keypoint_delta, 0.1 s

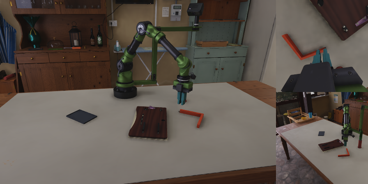R 243 431 954, 0 100 -1, -77 0 64, 11. Camera 507, 0 36 93, 100 0 0

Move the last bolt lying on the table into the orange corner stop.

R495509492504500505498500497
